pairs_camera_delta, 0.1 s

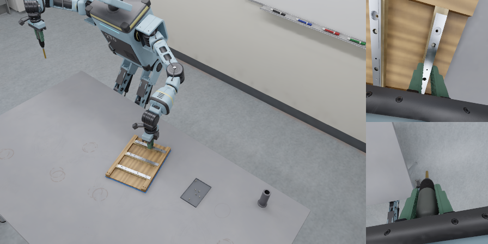R -892 -524 2111, -6 71 70, -80 -46 39, 31. L -180 129 1868, -7 71 70, 39 -63 68, 15. Base. Camera 2212, 7 -71 -70

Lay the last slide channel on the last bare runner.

R: position x=+0 y=-1 z=+0 rotation rx=-0.1 ry=+0.0 rz=+0.0 grip=-31 | L: position x=+0 y=+1 z=+1 grip=-15 | base forward=+0 left=+0 turn_left=+0.0
